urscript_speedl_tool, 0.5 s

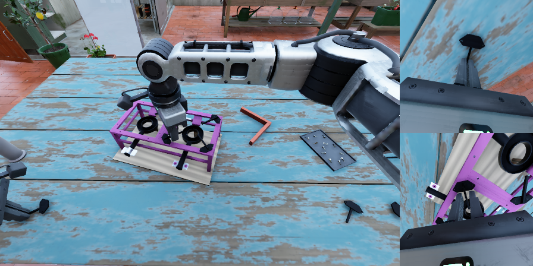R -76 349 290, 0 100 0, -48 0 88, 14. L -454 449 106, 0 100 0, 51 0 -86, 2. Base. Head 0 50. Camera 461, 0 76 64, 100 0 0

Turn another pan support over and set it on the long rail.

speedl(in_tool([-0.004, -0.002, -0.024, -0.02, 0.03, -0.05]), a=5) # right
rq_move(222) # right
speedl(in_tool([0.011, 0.001, -0.027, -0.01, 0.04, 0.05]), a=5) # left
rq_move(255) # left
set_base([0.000, 0.000, 0.000])
set_head([0.00, 0.00])
